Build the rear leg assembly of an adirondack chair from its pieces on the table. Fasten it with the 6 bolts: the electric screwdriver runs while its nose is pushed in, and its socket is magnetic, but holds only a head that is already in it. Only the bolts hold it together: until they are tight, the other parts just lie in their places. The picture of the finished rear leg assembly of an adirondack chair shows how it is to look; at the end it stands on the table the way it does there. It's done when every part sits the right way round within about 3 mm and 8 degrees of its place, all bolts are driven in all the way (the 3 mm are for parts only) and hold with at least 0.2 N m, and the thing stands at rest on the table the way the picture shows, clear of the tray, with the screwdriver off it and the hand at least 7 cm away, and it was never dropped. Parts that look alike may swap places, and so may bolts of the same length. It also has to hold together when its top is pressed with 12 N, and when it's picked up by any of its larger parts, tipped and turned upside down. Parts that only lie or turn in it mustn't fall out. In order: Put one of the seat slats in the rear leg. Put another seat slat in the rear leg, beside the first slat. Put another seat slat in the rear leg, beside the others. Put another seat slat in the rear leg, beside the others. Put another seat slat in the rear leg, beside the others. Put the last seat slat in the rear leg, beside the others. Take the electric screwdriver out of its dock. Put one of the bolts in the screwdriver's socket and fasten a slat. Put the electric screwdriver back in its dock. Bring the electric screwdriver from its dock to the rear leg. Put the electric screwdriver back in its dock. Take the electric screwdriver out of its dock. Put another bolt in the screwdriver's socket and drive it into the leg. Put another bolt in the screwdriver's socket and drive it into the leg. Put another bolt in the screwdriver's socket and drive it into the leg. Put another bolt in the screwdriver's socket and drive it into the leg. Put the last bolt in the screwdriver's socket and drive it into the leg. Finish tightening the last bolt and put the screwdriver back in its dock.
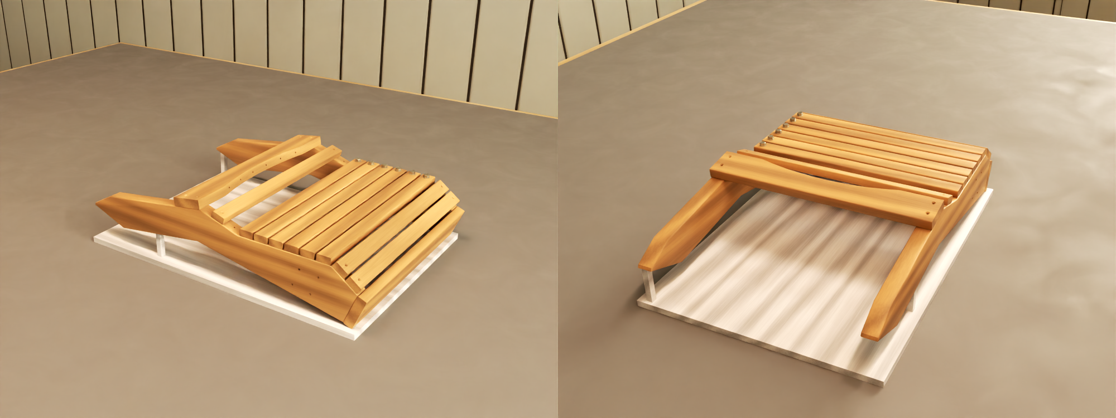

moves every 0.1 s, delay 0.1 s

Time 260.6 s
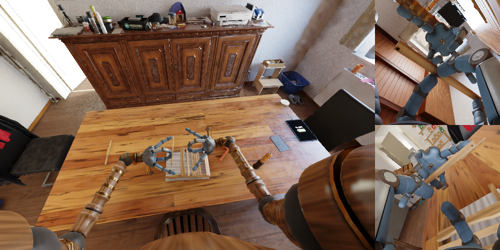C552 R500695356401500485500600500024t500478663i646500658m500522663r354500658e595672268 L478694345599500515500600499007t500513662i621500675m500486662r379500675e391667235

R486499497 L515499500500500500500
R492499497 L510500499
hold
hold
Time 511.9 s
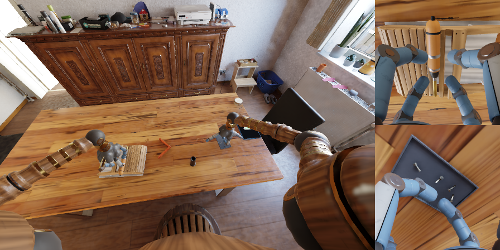C552 R577740399500600500511500401009t500485663i646500658m500514663r354500658e630622322 L385711340496600500434497425045t500533676i531500675m500469675r470500675e340613251

L506518500500499508500t500509504
L504517499500500506500
L502515500500500503500
L501514499500500501500m500498501
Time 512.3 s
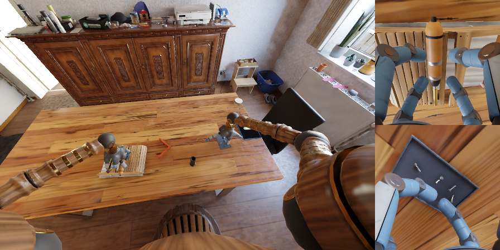C552 R577740399500600500511500401009t500485663i646500658m500514663r354500658e630622321 L387720340486599499435490425057t500539679i538500678m500462678r462500679e343618256

L500512499
L500510498
L500508498
L500506499
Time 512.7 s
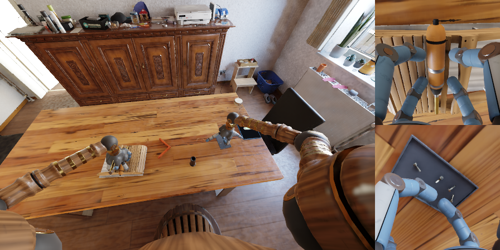C552 R577740399500600500511500401009t500485663i646500658m500514663r354500658e630622322 L387725340486599499435490425059t500539679i539500679m500461679r461500679e345621257

L500504499
L501503499
hold
hold
